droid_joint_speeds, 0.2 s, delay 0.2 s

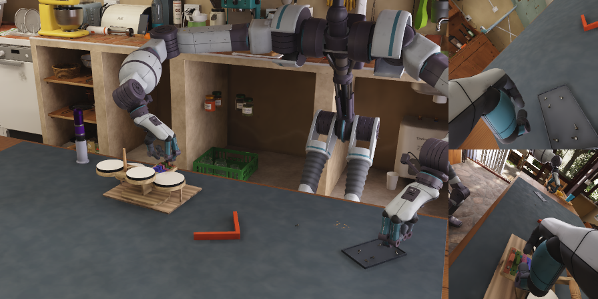R joints 102 77 -87 96 121 -64 -76, 626 -440 854, 0 0 -100, 11 99 0, 11, tips 24 36 133, 26 80 135, 9 54 93. L joints 72 59 -46 96 66 -57 3, 781 362 830, 0 0 -100, -91 42 0, 0, tips 24 -44 134, 27 -72 136, 9 -54 93. Torso joints 416. Base. Camera 2017 472 1547, -84 -41 -37, -44 90 0

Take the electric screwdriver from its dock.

[0.04, -0.19, 0.09, -0.28, 0.02, -0.20, -0.09, 0.91, 0.000, 0.000, 0.000, 0.000, 0.000, 0.000, 0.000, 0.000, 0.000, 0.00, 0.01, 0.00, 0.01, 0.00, 0.00, 0.01, 1.00, 0.000, 0.000, 0.000, 0.000, 0.000, 0.000, 0.000, 0.000, 0.000, 0.000, 0.000, 0.000, 0.00]
